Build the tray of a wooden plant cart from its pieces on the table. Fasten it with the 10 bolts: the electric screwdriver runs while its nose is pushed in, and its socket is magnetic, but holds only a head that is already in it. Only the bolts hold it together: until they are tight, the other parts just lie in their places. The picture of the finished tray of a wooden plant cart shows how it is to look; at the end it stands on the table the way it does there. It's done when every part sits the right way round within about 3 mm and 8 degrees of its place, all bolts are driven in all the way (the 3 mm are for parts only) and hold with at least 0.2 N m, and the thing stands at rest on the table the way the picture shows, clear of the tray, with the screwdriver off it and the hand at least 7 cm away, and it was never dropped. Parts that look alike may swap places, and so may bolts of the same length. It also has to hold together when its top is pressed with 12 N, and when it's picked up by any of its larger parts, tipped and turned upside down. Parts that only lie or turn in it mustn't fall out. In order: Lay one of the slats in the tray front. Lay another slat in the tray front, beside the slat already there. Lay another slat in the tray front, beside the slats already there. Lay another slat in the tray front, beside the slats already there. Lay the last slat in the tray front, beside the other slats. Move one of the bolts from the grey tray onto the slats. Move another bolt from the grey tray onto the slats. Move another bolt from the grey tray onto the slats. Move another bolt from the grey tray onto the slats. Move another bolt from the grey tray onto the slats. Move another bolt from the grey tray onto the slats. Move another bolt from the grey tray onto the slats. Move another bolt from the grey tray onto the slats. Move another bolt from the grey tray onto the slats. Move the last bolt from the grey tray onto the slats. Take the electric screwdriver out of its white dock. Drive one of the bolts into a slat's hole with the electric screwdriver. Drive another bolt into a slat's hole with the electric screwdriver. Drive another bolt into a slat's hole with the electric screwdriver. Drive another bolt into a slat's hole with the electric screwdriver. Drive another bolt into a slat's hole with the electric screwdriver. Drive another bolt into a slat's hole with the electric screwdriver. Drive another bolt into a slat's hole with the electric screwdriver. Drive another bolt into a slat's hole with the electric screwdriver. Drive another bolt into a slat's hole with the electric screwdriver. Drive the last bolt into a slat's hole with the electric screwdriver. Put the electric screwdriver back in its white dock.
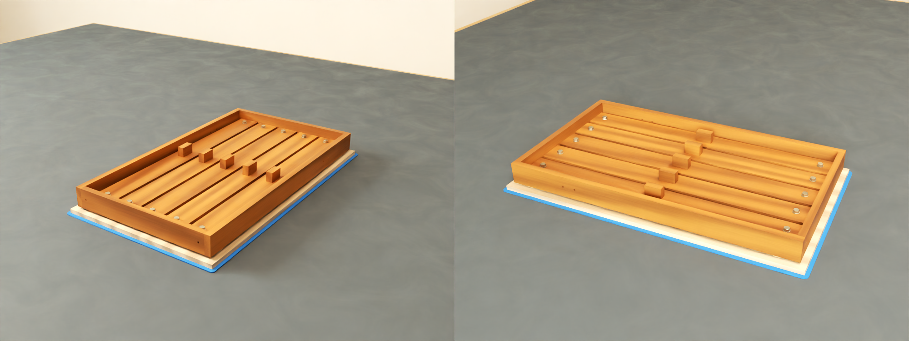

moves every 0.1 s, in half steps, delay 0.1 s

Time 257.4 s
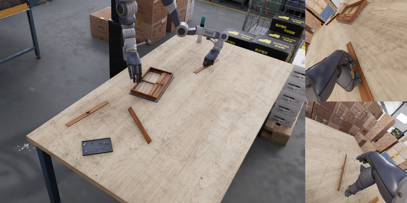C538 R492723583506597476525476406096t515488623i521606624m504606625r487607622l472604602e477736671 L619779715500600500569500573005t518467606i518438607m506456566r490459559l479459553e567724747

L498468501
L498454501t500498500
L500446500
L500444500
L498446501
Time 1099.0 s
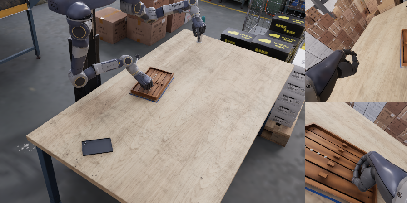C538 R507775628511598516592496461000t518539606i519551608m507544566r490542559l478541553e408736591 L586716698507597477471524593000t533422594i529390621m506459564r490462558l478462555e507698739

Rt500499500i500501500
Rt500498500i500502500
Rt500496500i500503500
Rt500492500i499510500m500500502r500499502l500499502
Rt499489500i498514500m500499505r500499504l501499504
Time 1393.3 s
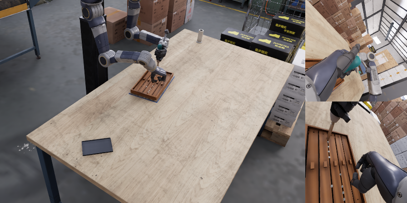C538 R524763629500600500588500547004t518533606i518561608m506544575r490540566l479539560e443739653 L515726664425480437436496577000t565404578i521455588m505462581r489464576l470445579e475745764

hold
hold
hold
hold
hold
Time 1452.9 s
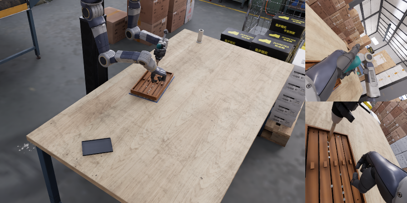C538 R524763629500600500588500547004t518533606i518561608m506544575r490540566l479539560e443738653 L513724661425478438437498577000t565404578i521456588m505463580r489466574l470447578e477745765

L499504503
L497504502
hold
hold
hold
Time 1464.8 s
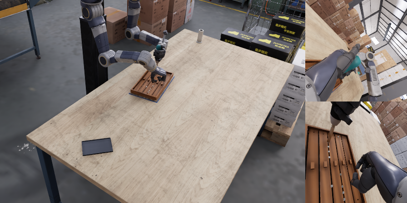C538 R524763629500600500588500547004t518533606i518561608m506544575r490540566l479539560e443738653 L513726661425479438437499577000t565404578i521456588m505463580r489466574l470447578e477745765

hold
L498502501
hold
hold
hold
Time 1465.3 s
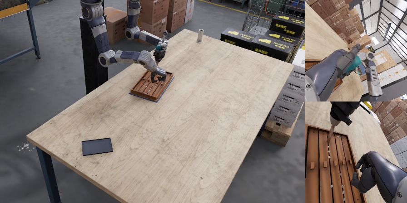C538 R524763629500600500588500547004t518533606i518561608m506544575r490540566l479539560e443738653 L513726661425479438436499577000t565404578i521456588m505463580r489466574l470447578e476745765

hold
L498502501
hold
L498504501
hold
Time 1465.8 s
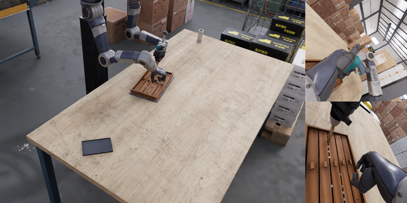C538 R524763629500600500588500547004t518533606i518561608m506544575r490540566l479539560e443738653 L513726661425479438436499577000t565404578i521456588m505463580r489466574l470447578e476745765

hold
hold
hold
hold
hold
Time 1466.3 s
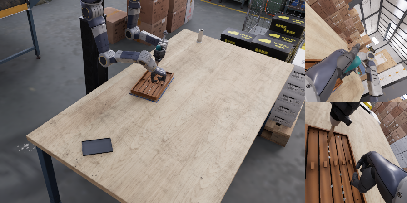C538 R524763629500600500588500547004t518533606i518561608m506544575r490540566l479539560e443738653 L513727661425479438436499577000t565404578i521456588m505463580r489466574l470447578e476745765

hold
L498500501
L500498500
L501496502
hold
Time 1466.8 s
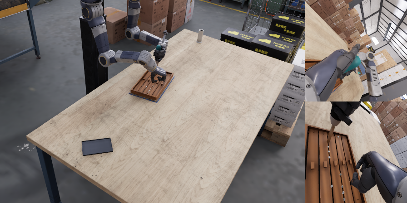C538 R524763629500600500588500547004t518533606i518561608m506544575r490540566l479539560e443738653 L513726661425479438437499577000t565404578i521456588m505463580r489466574l470447578e477745765

hold
Lr500500497
hold
hold
hold
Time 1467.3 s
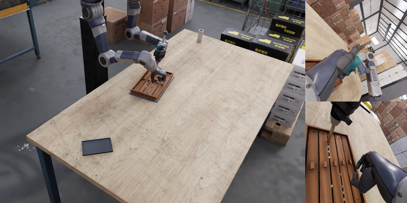C538 R524763629500600500588500547004t518533606i518561608m506544575r490540566l479539560e443738653 L513726661425479438436499577000t565404578i521456588m505463580r489466573l470447578e477745765

hold
hold
hold
hold
hold
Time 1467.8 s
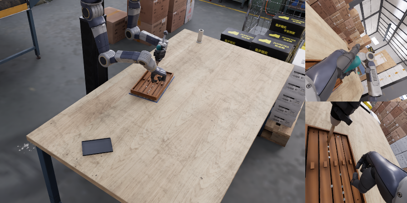C538 R524763629500600500588500547004t518533606i518561608m506544575r490540566l479539560e443738653 L513726661425479438437499577000t565404578i521456588m505463580r489466573l470447578e477745765

hold
hold
hold
hold
hold
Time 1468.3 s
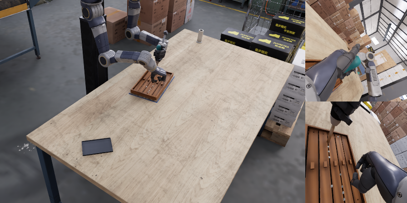C538 R524763629500600500588500547004t518533606i518561608m506544575r490540566l479539560e443738653 L513726661425479438437499577000t565404578i521456588m505463580r489466573l470447578e477745765

hold
hold
hold
hold
hold
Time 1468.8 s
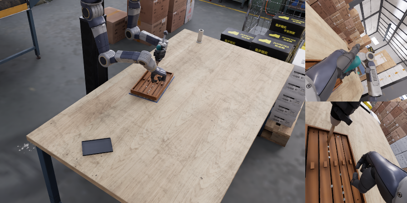C538 R524763629500600500588500547004t518533606i518561608m506544575r490540566l479539560e443738653 L513726661425479438437499577000t565404578i521456588m505463580r489466573l470447578e477745765

hold
hold
hold
hold
hold
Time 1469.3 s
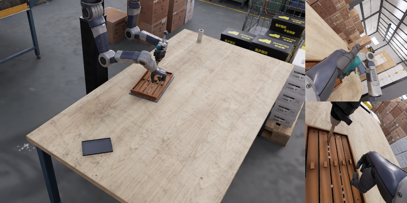C538 R524763629500600500588500547004t518533606i518561608m506544575r490540566l479539560e443738653 L513726661425479438437499577000t565404578i521456588m505463580r489466573l470447578e477745765

hold
hold
hold
hold
hold
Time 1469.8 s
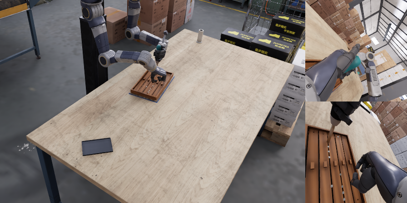C538 R524763629500600500588500547004t518533606i518561608m506544575r490540566l479539560e443738653 L513726661425479438437499577000t565404578i521456588m505463580r489466573l470447578e477745765

hold
hold
hold
hold
hold
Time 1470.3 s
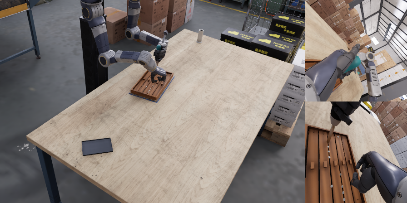C538 R524763629500600500588500547004t518533606i518561608m506544575r490540566l479539560e443738653 L513726661425479438437499577000t565404578i521456588m505463580r489466573l470447578e477745765

hold
hold
hold
hold
hold
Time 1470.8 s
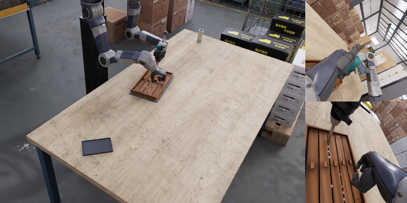C538 R524763629500600500588500547004t518533606i518561608m506544575r490540566l479539560e443738653 L513726661425479438437499577000t565404578i521456588m505463580r489466573l470447578e477745765

hold
hold
hold
hold
hold
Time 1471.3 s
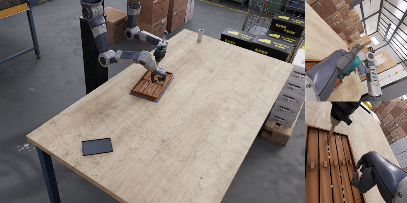C538 R524763629500600500588500547004t518533606i518561608m506544575r490540566l479539560e443738653 L513726661425479438437499577000t565404578i521456588m505463580r489466573l470447578e477745765

hold
hold
hold
hold
hold
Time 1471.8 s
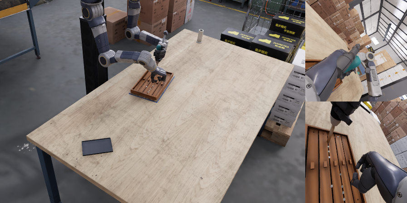C538 R524763629500600500588500547004t518533606i518561608m506544575r490540566l479539560e443738653 L513726661425479438437499577000t565404578i521456588m505463580r489466573l470447578e477745765

hold
hold
hold
hold
hold
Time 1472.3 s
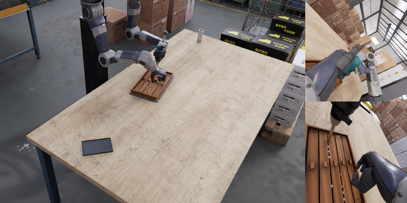C538 R524763629500600500588500547004t518533606i518561608m506544575r490540566l479539560e443738653 L513726661425479438437499577000t565404578i521456588m505463580r489466573l470447578e477745765

hold
hold
hold
hold
hold
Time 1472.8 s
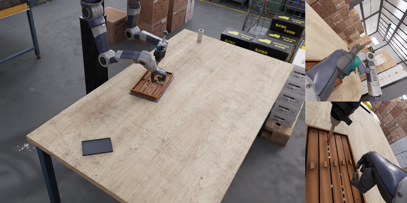C538 R524763629500600500588500547004t518533606i518561608m506544575r490540566l479539560e443738653 L513726661425479438437499577000t565404578i521456588m505463580r489466573l470447578e477745765

L499494503
L499490503
L499482503
L498476504
L491476513
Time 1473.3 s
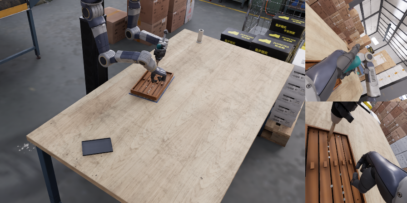C538 R524763629500600500588500547004t518533606i518561608m506544575r490540566l479539560e443738653 L513724661425478438437499577000t565404578i521456588m505463580r489466573l470447578e477745765

L482482528
L474490545
L469496555
L474500549
L481502533
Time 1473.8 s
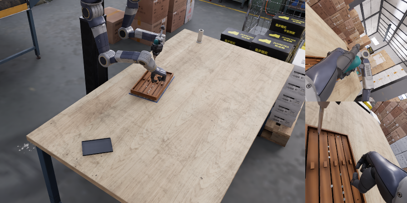C538 R524763629500600500588500547004t518533606i518561608m506544575r490540566l479539560e443738653 L508721671425478437436498577000t565404578i521456588m505463580r489466573l470447578e464744763

L488500519l500501499
hold
hold
Lr500500497
hold
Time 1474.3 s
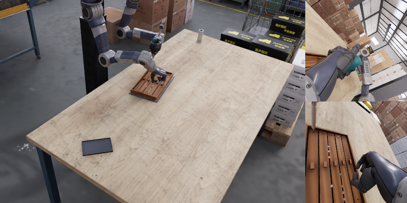C538 R524763629500600500588500547004t518533606i518561608m506544575r490540566l479539560e443738653 L506721675425478438436498577000t565404578i521456588m505463580r489466573l470448578e458743761

hold
hold
Lm501500494
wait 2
Lr500500497
hold
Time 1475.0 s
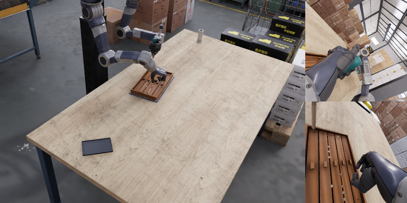C538 R524763629500600500588500547004t518533606i518561608m506544575r490540566l479539560e443738653 L506721675425478438437498577000t565404578i521456588m505464580r489466573l470448578e459743761

hold
hold
hold
hold
hold
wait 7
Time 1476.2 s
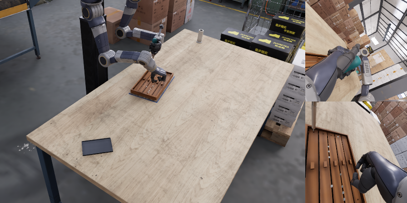C538 R524763629500600500588500547004t518533606i518561608m506544575r490540566l479539560e443738653 L506721675425478438437498577000t565404578i521456587m505464580r489467573l470448578e459743761

hold
hold
hold
hold
hold
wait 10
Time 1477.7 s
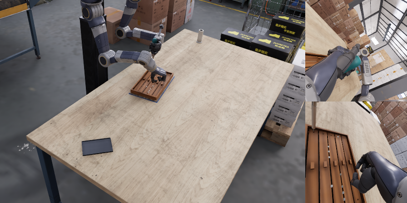C538 R524763629500600500588500547004t518533606i518561608m506544575r490540566l479539560e443738653 L506721675425478438437498577000t565404578i521456587m505464580r489467573l470448578e459743761

hold
hold
hold
hold
hold
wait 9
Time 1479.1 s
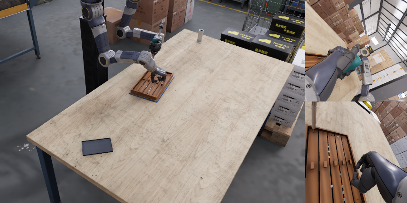C538 R524763629500600500588500547004t518533606i518561608m506544575r490540566l479539560e443738653 L506721675425478438437498577000t565404578i521456587m505464580r489467573l470448578e459743761

L498502501
L499506498
L499506498
L498504501
hold
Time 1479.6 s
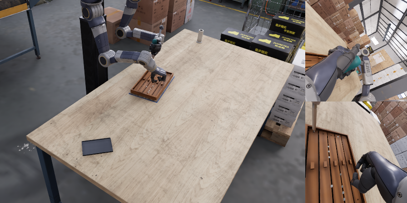C538 R524763629500600500588500547004t518533606i518561608m506544575r490540566l479539560e443738653 L506723674425478438437499577000t565404578i521456587m505464580r489467573l470448578e459743762

L498502501
L498504501
hold
L499502503l500501499
hold
hold
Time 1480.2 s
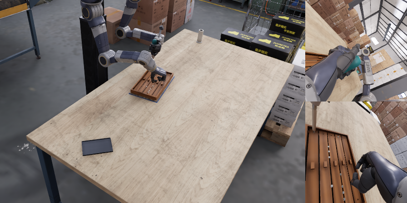C538 R524763629500600500588500547004t518533606i518561608m506544575r490540566l479539560e443738653 L506723674425479438437499577000t565404578i521456587m505464580r489467573l470448578e459743761

L498498501
hold
Lr500500497
hold
Li501501494
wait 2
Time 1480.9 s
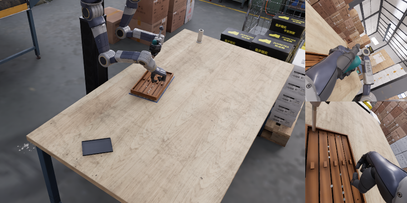C538 R524763629500600500588500547004t518533606i518561608m506544575r490540566l479539560e443738653 L506724674425478438437498577000t565404578i521456587m505464579r489467573l470448578e459743761

Li500501494
hold
hold
Lm500499494r500500496
hold
hold
hold
Lm500499494
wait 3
Lm500499494
hold
hold
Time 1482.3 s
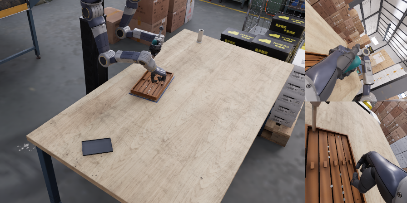C538 R524763629500600500588500547004t518533606i518561608m506544575r490540566l479539560e443738653 L506724674425478438437498577000t565404578i521457587m505464579r489467572l470448578e459743761

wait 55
L498502501
L498506501
L497508502
L498508504e496500493
L499508503
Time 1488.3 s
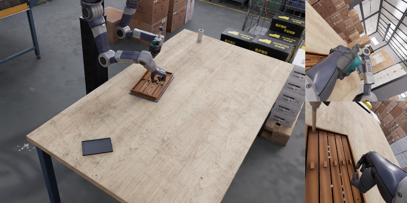C538 R524763629500600500588500547004t518533606i518561608m506544575r490540566l479539560e443738653 L506725675425478438437499577000t565404578i521457587m505464579r489467572l470448578e459743761

L500508500
hold
L501506502
L501506502
hold
